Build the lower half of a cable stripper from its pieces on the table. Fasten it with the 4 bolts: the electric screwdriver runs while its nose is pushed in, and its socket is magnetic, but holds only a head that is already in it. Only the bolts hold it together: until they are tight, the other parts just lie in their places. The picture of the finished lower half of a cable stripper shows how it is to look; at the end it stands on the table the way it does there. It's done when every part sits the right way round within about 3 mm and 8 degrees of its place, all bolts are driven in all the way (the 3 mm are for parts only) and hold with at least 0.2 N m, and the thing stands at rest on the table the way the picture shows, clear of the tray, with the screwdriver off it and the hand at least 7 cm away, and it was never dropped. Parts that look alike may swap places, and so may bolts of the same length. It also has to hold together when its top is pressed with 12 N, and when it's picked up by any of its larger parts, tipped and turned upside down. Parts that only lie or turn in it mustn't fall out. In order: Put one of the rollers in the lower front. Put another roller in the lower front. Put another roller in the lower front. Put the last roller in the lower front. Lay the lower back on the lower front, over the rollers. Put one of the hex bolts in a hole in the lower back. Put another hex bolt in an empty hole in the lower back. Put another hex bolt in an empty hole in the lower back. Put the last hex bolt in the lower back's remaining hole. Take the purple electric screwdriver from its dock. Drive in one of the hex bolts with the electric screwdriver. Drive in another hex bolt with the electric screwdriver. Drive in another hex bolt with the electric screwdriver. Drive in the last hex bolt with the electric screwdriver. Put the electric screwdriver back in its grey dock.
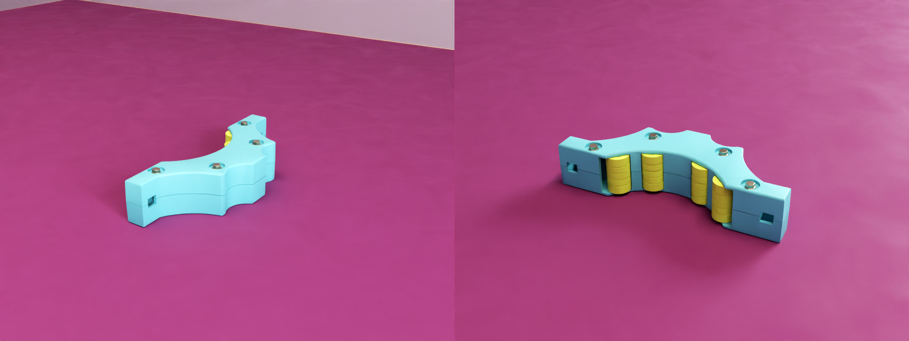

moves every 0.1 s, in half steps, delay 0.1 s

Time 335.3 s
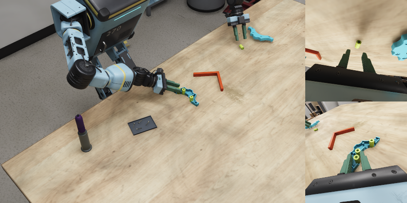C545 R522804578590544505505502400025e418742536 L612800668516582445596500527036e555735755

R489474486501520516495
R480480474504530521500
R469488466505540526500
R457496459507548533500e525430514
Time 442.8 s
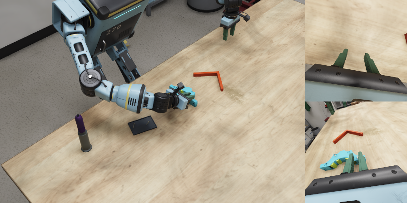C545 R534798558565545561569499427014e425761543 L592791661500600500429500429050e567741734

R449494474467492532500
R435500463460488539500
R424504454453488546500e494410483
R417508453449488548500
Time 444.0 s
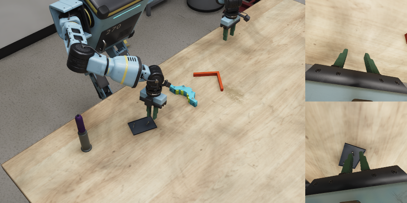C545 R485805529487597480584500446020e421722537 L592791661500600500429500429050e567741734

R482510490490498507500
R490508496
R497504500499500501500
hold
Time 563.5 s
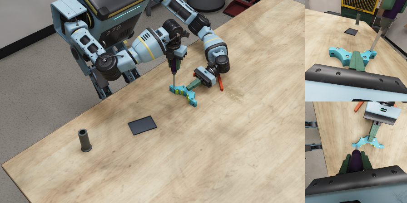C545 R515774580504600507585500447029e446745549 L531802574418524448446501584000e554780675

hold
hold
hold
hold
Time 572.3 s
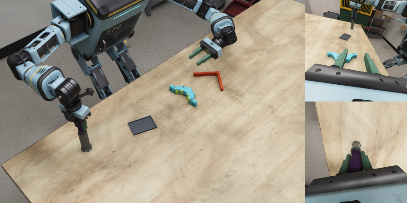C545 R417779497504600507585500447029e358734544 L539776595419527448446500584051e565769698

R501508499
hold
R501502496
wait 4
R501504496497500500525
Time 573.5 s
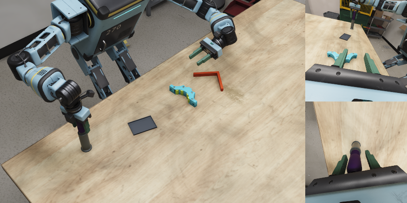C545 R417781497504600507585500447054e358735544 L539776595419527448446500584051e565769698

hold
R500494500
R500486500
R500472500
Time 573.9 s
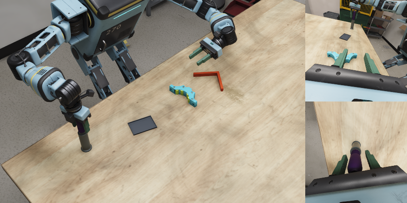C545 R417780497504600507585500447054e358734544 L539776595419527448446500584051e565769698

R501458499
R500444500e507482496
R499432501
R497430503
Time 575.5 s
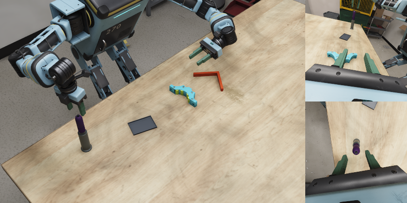C545 R417756497504600507585500447054e362729542 L539776595419527448446500584051e565769698

hold
hold
hold
hold
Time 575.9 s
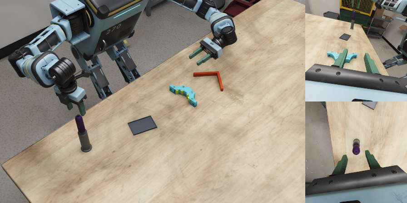C545 R417756497504600507585500447054e362729542 L539776595419527448446500584051e565769698

done
